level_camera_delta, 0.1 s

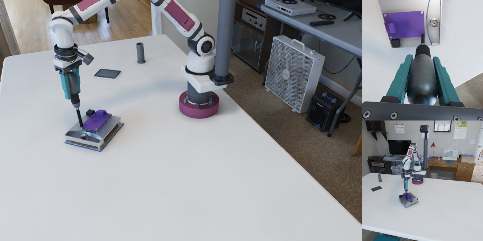R -374 531 900, -10 99 6, -47 0 -88, 36. Camera 721, 0 59 81, 100 0 0

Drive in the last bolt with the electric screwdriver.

R500505500500500500484
